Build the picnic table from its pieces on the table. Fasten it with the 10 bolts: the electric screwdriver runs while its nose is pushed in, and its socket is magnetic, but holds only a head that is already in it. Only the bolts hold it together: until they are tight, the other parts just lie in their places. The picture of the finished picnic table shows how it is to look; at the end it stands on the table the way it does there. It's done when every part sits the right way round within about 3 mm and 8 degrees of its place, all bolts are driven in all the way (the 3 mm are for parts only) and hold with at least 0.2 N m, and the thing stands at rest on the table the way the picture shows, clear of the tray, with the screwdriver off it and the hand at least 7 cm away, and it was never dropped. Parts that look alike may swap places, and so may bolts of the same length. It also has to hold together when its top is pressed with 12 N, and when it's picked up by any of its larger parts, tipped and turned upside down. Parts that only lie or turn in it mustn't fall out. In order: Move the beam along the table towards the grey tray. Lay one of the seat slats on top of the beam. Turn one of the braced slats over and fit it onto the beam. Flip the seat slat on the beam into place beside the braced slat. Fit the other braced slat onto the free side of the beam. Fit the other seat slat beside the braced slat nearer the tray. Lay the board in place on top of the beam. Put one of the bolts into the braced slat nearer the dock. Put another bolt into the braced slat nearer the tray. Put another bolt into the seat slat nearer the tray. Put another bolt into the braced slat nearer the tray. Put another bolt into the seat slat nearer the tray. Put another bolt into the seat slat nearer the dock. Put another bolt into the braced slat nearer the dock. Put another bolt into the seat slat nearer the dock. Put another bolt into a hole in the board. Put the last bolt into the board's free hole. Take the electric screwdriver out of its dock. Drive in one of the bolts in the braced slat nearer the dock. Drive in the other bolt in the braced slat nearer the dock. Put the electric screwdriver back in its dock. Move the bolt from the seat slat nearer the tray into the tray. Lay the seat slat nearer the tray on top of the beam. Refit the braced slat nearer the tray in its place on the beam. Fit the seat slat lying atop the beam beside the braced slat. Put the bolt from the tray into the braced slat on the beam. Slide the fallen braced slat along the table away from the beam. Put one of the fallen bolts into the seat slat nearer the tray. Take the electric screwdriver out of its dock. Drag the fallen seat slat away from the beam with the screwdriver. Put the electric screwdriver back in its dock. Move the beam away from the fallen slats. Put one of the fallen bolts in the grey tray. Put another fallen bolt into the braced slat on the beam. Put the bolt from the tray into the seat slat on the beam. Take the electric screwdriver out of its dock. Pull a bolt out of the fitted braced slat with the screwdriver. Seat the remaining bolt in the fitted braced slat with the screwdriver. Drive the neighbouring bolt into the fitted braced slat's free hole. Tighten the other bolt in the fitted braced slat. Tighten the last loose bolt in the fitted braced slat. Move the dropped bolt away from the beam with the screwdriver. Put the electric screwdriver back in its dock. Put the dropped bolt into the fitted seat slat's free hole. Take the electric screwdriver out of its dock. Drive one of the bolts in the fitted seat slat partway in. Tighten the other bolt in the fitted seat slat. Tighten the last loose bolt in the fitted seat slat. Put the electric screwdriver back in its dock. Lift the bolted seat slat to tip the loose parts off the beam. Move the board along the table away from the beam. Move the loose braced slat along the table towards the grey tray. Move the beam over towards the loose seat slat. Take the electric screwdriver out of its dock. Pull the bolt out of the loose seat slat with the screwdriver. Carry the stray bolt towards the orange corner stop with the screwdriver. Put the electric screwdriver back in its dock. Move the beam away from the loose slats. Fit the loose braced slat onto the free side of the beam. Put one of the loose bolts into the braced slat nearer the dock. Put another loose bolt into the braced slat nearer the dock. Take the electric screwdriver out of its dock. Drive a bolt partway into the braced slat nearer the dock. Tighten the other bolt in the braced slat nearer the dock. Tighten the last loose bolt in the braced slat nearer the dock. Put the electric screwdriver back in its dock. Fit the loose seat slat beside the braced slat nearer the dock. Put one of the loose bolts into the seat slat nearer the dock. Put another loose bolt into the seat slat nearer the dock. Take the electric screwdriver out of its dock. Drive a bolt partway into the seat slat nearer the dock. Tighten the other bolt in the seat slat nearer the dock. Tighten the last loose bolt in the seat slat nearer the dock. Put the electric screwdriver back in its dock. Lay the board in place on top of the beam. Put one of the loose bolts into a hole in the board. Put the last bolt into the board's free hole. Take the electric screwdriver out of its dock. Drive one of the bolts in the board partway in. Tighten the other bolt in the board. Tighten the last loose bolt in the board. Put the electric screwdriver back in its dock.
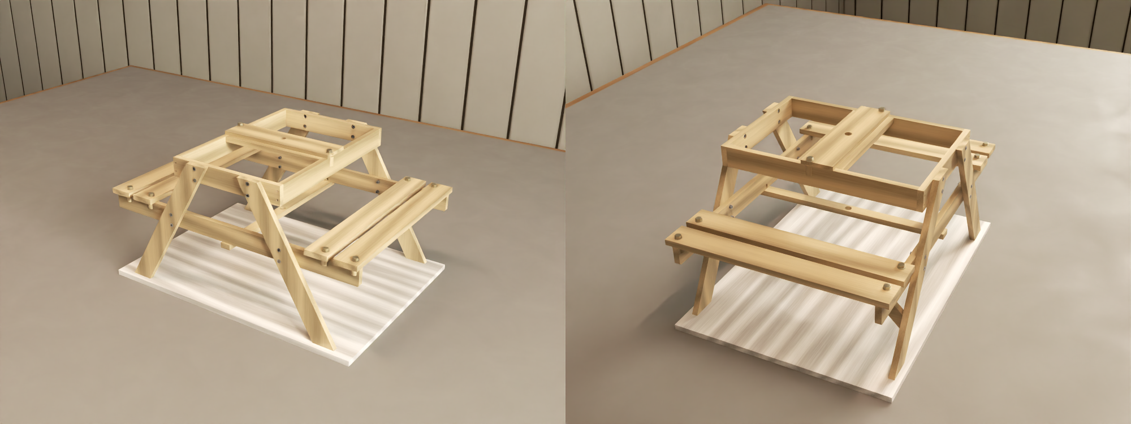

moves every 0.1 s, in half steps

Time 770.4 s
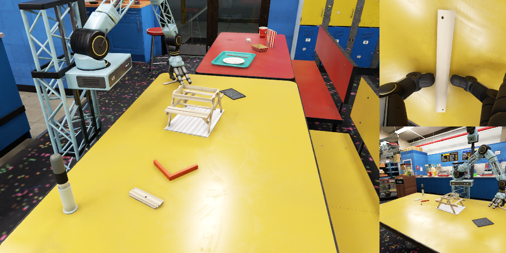C530 R474678734503600495558494418028t500473658i530625657m500525660r470624658e434509690

hold
hold
Rt500501500m500497500
Rt500504500m500495500
Rt500508500m500495500
Rt500504500m500495500
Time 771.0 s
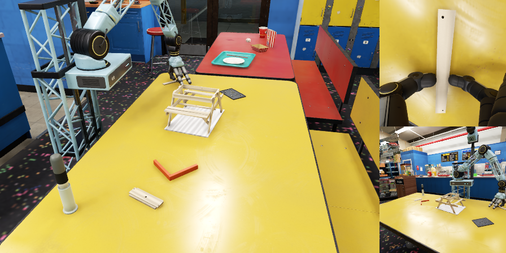C530 R474678734503600495558495418020t500477658i530625657m500520660r470624658e434510690

Rt500503500m500495500
Rt500498499i500499501m500497498
Rt500500499i500496503m500495497r500497502
Ri500492507r500493506
Rt500503499i500492506m500495499r500492507
Ri500492506m500496499r500494504
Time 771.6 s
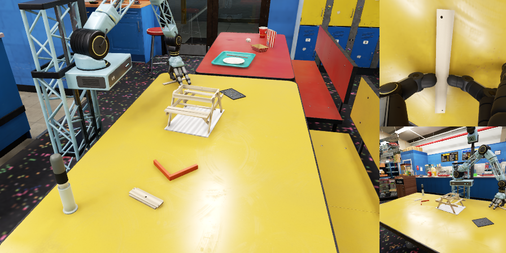C530 R474678734503600495558495418018t500477657i530617663m500518660r470616665e434510690

Ri500492506r500496503
Ri500492505r500496503
Ri500492505r500494504
Ri500493504r500497502
Ri500492505
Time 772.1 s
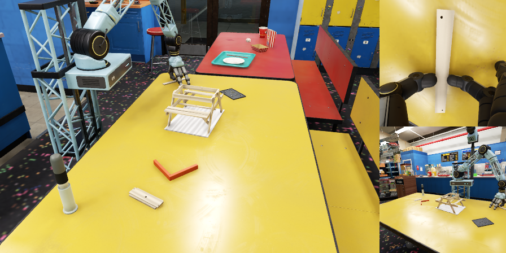C530 R474678734503600495558494418018t500477658i530609669m500518660r470610669e434510691

R498502499t500503499m500495499r500498501
Ri500493504
R498502499502500501500r500497502
Rm500496498r500496502
Ri500494503
hold
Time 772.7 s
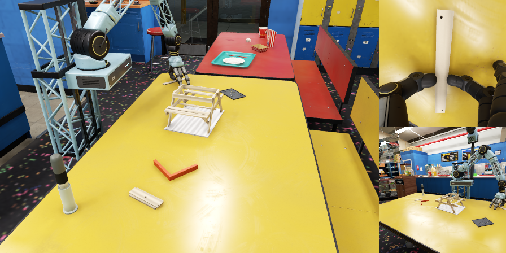C530 R474678734504600495558494418018t500477658i530606670m500518660r470608670e433509691

Ri500494503r500495503
Rr500494503
hold
hold
Rr500494503
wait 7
R499498502
R498492499
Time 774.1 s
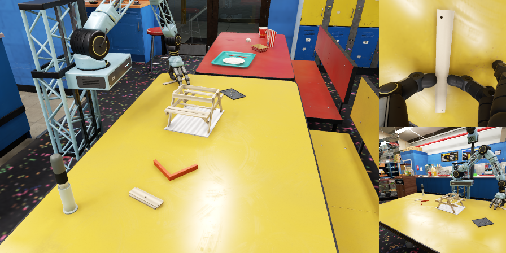C530 R474677734504600494558493419017t500477658i530604671m500518660r470604671e433509691

R500480496502502501500
R502466488
R503454472500506500500
R505450453498510499500
R506450433496514498500e488450459
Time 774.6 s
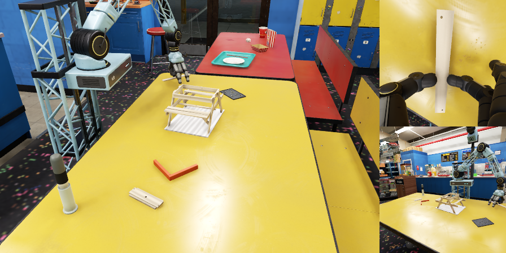C530 R474668728504600494554493416017t500477658i530601673m500518660r470600673e431501685

R509450419496516498500
R512452409495518497500
R513454407495520497500
R512458409495520497500
R512462405494522499500
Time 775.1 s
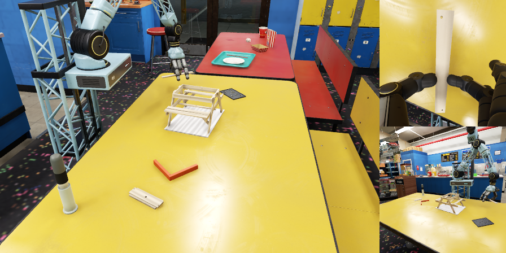C530 R478655704505599491538489408017t500477658i530601673m500518660r470600673e427488672

R512464402496522500500
R514462401496522498500
R513460403496522498500
R510462405496522500500
R510464405497524501500
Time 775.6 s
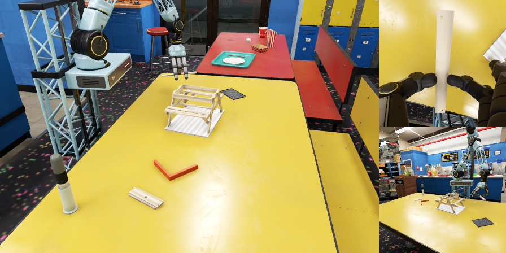C530 R481645678504599487518487403017t500477658i530601673m500518660r470600673e424478659

R510466405500524500500
R512466402500524500500e495472441
R513468400500524500500t500504498m500495498
R513470403500524500500
R510472405502524501500
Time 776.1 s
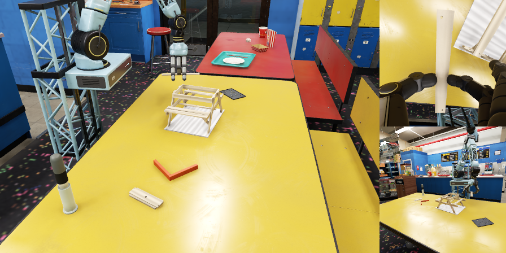C530 R484636651501599488495488401017t500477658i530601673m500518660r470600673e422470643

R511472404502524501500
R512474402502524501500
R512478402504524502500
R511482404504524500500
R509494416504522500500
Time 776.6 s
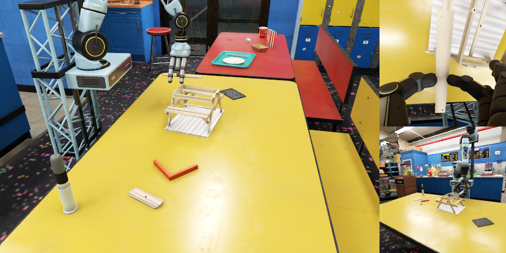C530 R487630625498600492473492404017t500477658i530601673m500518661r470600673e421466628

R507506436504516502500
R506518460502510501500
R504524480500506500500
R500522491
R501516498
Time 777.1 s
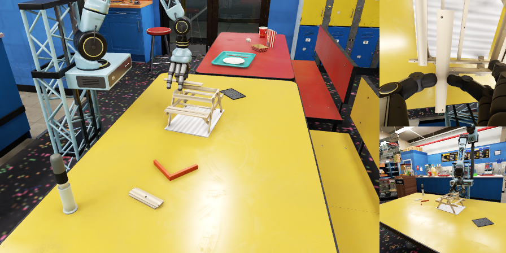C530 R488634615497600495464494407017t500477658i530601673m500518661r470600673e427468626

R500508500
hold
hold
R500500500
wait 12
R500502500
R500506500
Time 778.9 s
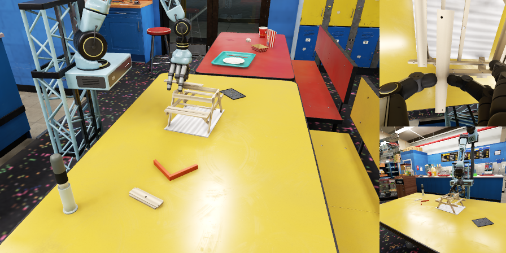C530 R488635615497600494464494407017t500477658i530601673m500518661r470600673e428468626

R502508501498500499500
R503510499
R503508499
hold
R500502500t500503499
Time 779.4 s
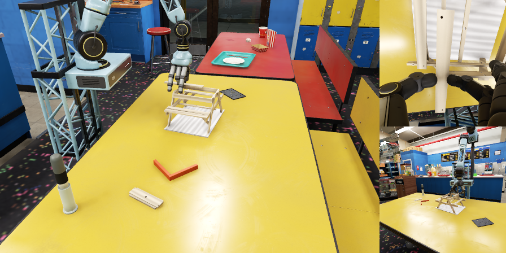C530 R488637615498600494464493407017t500477658i530601673m500518660r470600673e430469627

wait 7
Rt500502499m500496498
Rt500501500m500499500
Rt500499500m500501500
R500502500500502500500
Rt500498500m500501500
Rt500498500m500502500
Rt500496500m500504500
Rt500495500i500509495m500507500r500509495
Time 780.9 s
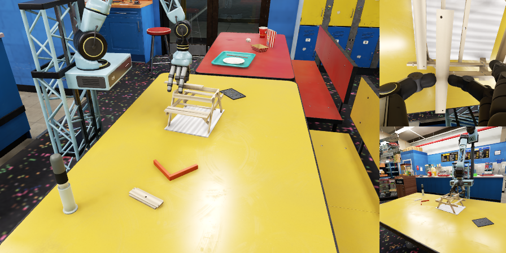C530 R488638615498600494464493407022t500475658i530601673m500520660r470600673e430470627

Rt500497500i500516490m500505500r500517490
Rt500499500i500519488r500519488
Ri500513491r500514490
Ri500509493r500509493
R500498500i500504496
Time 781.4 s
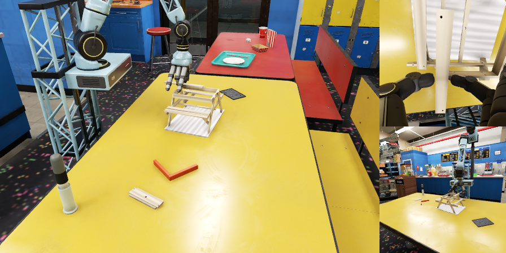C530 R488638615498600494464493407029t500472657i530620661m500525660r470621660e430470627

R500490500i500505496r500503497
R500478500
R500466500r500501499
R500460500
R500466500
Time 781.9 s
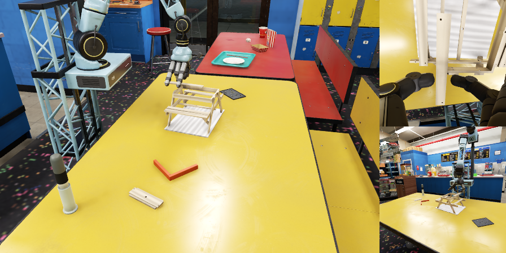C530 R488631615498600494464493407029t500472658i530625657m500525660r470624657e424467625

R500476500
R500488500
hold
hold
hold
hold
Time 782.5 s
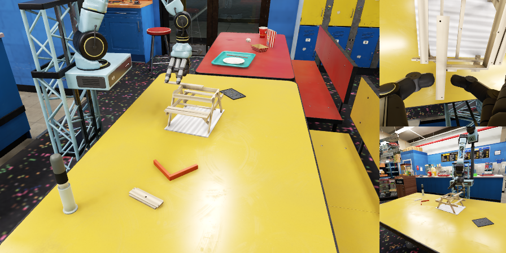C530 R488628615498600494464493407029t500472658i530625657m500525660r470624657e421465624

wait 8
Rt500496505i500497502m500504504r500498502
Rt500481516i500488509m500520515r500489509
Rt500457521i500477516m500544519r500478515
Rt500443514i500472517m500556513r500470518
Rt500453503i500477513m500540504
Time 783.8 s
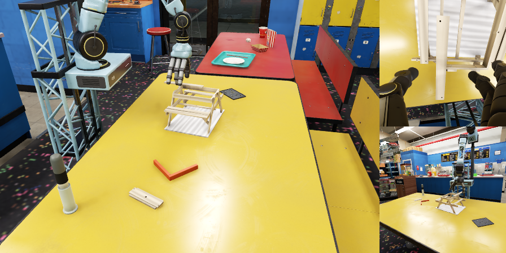C530 R488628615498600494464493407126t500426680i530600674m500575681r470600674e421465624

Rt500475498i500486507r500486507
Rt500488497m500510498
hold
hold
hold
hold
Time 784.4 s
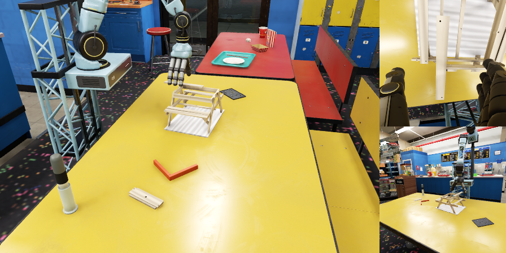C530 R488628615498600494464493407152t500407676i530591678m500591678r470591678e421465624

hold
R501500503497498501500t500504500i500496500m500496500r500496500
R501502507489498503500t500508500i500493500m500493500r500493500
R499506511481500506500t500510500i500490500m500490500r500491500e511512538
R498508517470498509500t500510499i500490500m500490500r500490500
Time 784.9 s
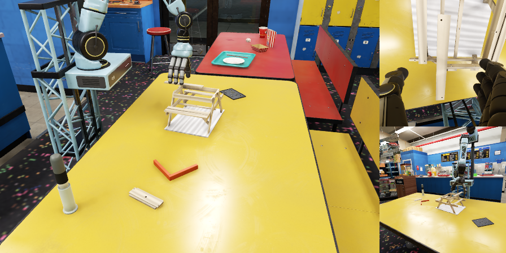C530 R488628616495599486465486408146t500415677i530583678m500583679r470583679e422467629

R499508520465498511500t500509499i500490500m500490500r500490500
R498510524462498511500t500507499i500490499m500490499r500490499
R498512524457496513500t500506499i500489499m500490499r500490499
R498514524451496515500t500506500i500489500m500490500r500490500e528564617
R497514526451496515500t500507500i500490500m500490500r500490500
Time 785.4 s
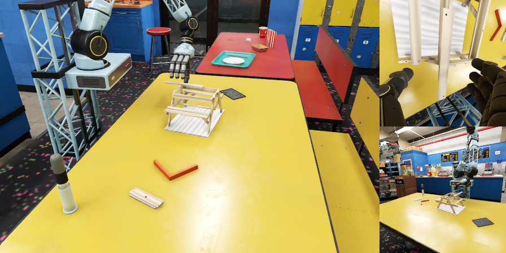C530 R487631622484584447472445421116t500426676i530565678m500566678r470566678e428478655

R496516520453496516500t500508500i500489500m500489500r500489500
R493514517453496516500t500509500i500489500m500488500r500489500
R493514517453496516500t500509500i500488500m500488500r500488500
R495516513453496516500t500510500i500488500m500488500r500488500
R494518511453498516500t500510500i500488500m500488500r500488500
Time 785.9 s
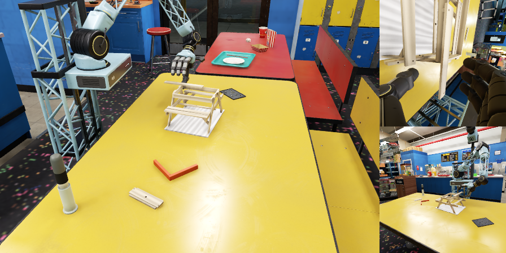C530 R486633625478555420482417448090t500437676i530550678m500550678r470550678e434501683

R493518510453498516500t500510500i500489500m500488500r500489500
R491518509451496515500t500510500i500489500m500488500r500489500
R492516507450496517500t500510500i500488500m500488500r500488500
R492516507453496516500t500510500i500488500m500488500r500488500
R494514503464498512500t500511500i500488500m500489500r500488500
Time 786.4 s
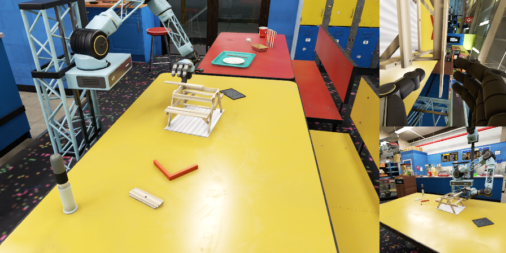C530 R484637628476508403497400492055t500452676i530531678m500531678r470531678e436532704

R496510500475500509500t500512500i500490500m500494500r500489500
R498506499t500512500i500495500m500495500r500495500
R498504499496500503500t500512500i500497500m500496500r500496500
Rt500512500
Rt500505500m500499500r500499500
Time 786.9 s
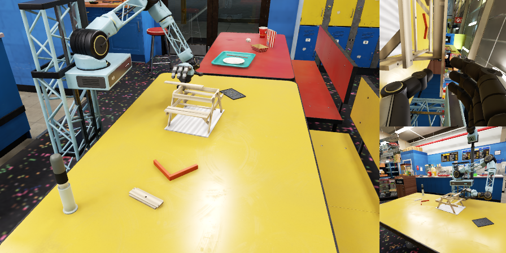C530 R484638628476500403500400500031t500469676i530523678m500523678r470523678e437542708

Rt500507498i500495499m500495499r500496499
Rt500515494i500491497m500491497r500491497
Rt500520492i500489496m500488496r500489496
Rt500515495i500493498m500493498r500493498
Rt500495504i500507503m500507503r500507503
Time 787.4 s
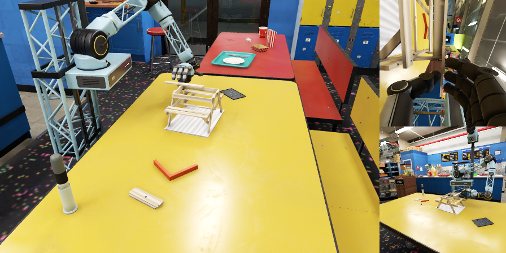C530 R484638628476500403500400500004t500486670i530513675m500513675r470513675e437542708

Rr500509503
R499498497m500508502
R497500489
R494500481i500501500m500501500e505494496
R492500473
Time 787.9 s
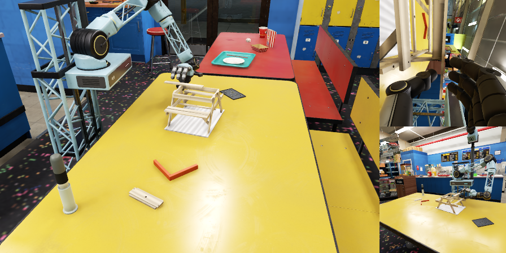C530 R483638625476500403501400500023t500476676i530522678m500522678r470522678e438541707

R493500471501498498500
R493500476
R494498486
hold
hold
R500500500t500501500i500499500m500499500r500499500
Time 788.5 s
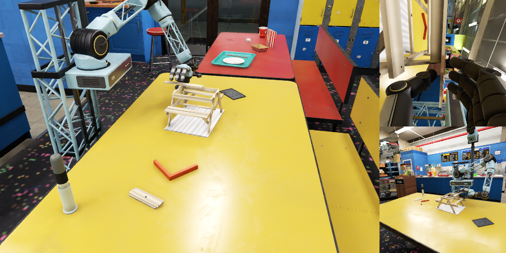C530 R482638621477500403500400500023t500476676i530522678m500522678r470522678e438540707

Rt500504500i500495500m500496500r500496500
Rt500505500m500495500r500495500
Rt500505500i500494500m500495500r500495500
Rt500505500i500494500m500495500r500495500
Rt500505500i500494500m500495500r500495500
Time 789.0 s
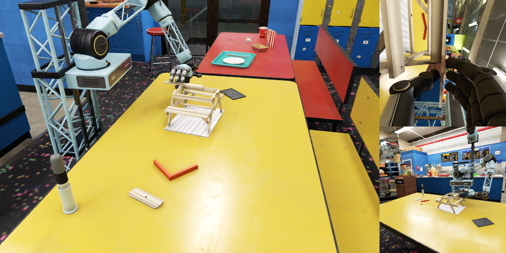C530 R482638621477500403500400500011t500482676i530515678m500516678r470516678e438540707

Rt500505500i500494500m500495500r500495500
Rt500505500i500494500m500495500r500495500
Rt500505500i500494500m500495500r500495500
Rt500500499i500499499m500495500r500495500
Rt500504498i500497498m500499499r500498499
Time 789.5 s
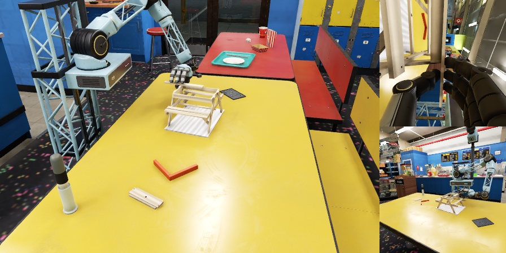C530 R482638621477500403500400500003t500484677i530511679m500510679r470510679e438540707

Rt500508496i500495497m500497498r500497498
Rt500513495i500493498m500496498r500496498
Rt500513495i500493498m500495498r500495498
Ri500493497
Ri500492497
hold
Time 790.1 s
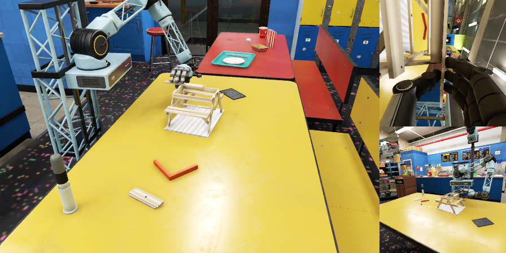C530 R482638621477500403500400500001t500486676i530510679m500511678r470511678e438540707

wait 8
Rt500510496
R502496501i500493497
R503492504t500509496m500496498
R508486515t500508497i500494498r500496498
R514480528
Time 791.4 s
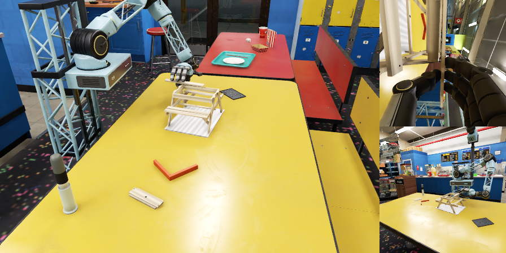C530 R483635623477500403500400500001t500486676i530510678m500511678r470511678e437539707

R528484537498500499500
R541494542497500501500e513514498
R555508541497500501500i500495498
R565522535496500500500
R572534527
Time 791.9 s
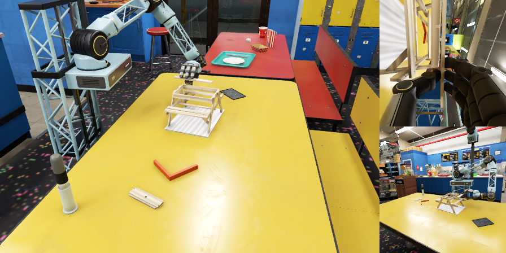C530 R497637634476498403500400502001t500486676i530510679m500511678r470511678e441545707

R574544519495498502500t500507497
R566544513m500497499
R554540509
R539532498498500499500e532542487
R522528489
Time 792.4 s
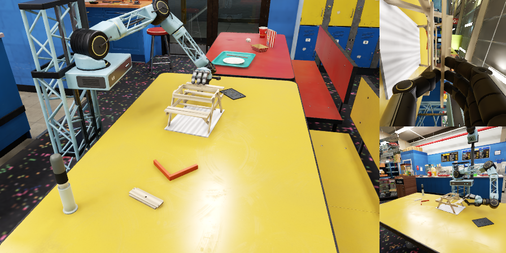C530 R511647636476495403500400505002t500486676i530510679m500511678r470511678e451561704

R507522483
R496516482
R494508486
R497504489
R498502495
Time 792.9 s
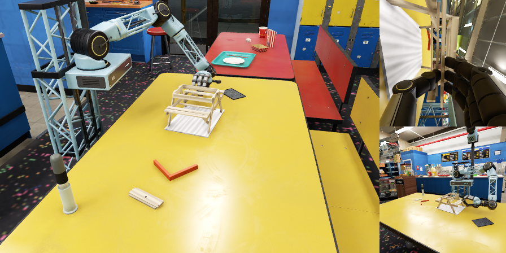C530 R511650633477495403500400505002t500486676i530510679m500511678r470511678e453564704

hold
hold
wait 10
R499504497
R498508495
R498512495499500497500
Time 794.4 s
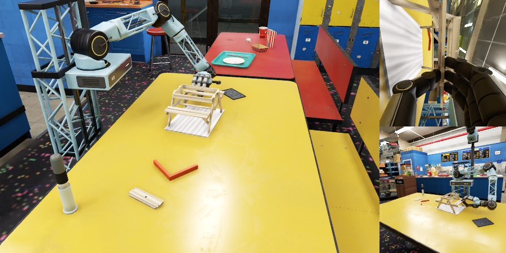C530 R511651632477495403500400505002t500486676i530510679m500511678r470511678e453565704

R497510496
hold
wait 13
Rt500505498i500496499r500496499
Rt500502500i500499500m500499500r500499500
Rt500499500i500501500m500501500r500501500
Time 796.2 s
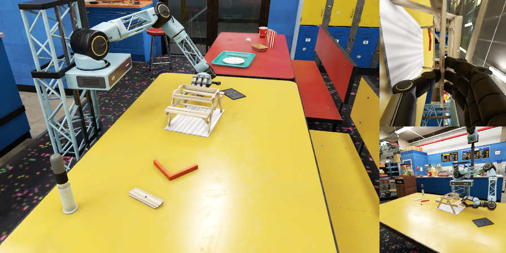C530 R510652632477495403499400505002t500486676i530510679m500511678r470511678e453566704

hold
Ri500501500m500501500r500501500
Rt500499500i500501500m500501500r500501500
Rt500497500i500503500m500503500r500503500
Rt500492500i500508500m500507500r500506500
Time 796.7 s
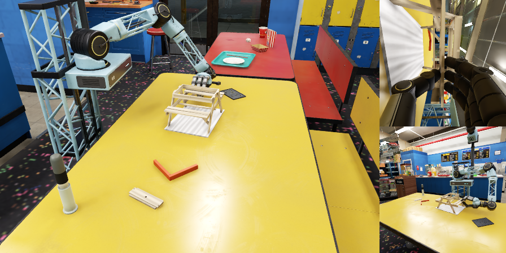C530 R510652632477495403499400505006t500484676i530512679m500513678r470514678e453566704

Rr500506500
Rt500496500i500506500
Ri500503499
Rt500501500i500501499
R502500501
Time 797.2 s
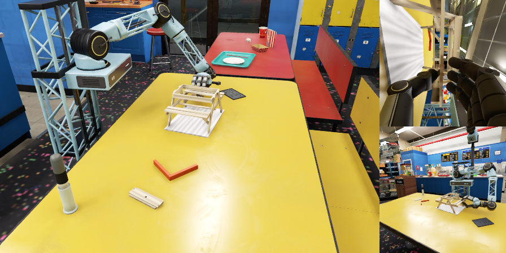C530 R510652632477495403499400505018t500478676i530520678m500519678r470519679e453566704

R502500505
R504500514
R506498526
R510496537
R510484541
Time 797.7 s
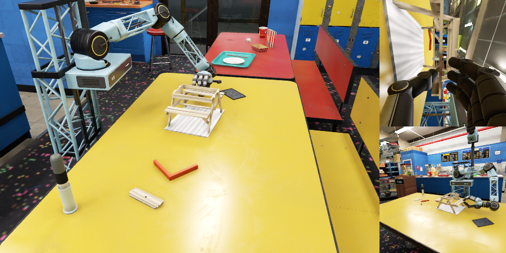C530 R512652639477495403499400505017t500478676i530520678m500519678r470519679e453567704

R510468541
R508452536e493468501
R506446531
R505454521
R502468513
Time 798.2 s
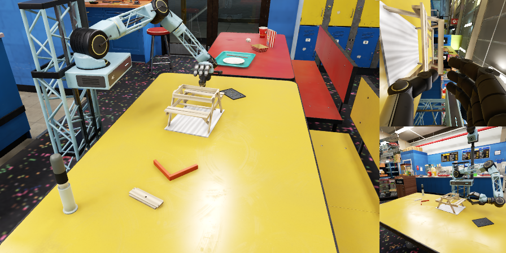C530 R514640647477496403499400505017t500478676i530520678m500519678r470519679e450560705

R500482504
hold
R500500500
hold
hold
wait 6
